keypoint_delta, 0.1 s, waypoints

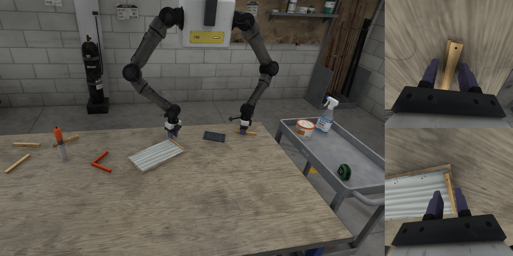R -67 904 1310, 0 100 0, 73 0 68, 28. L 421 952 1480, 0 100 0, 16 0 99, 46. Base. Camera 969, 4 54 84, 100 -6 0

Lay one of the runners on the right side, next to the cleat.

R500501501501499498501499498 L501503500500500499500500499
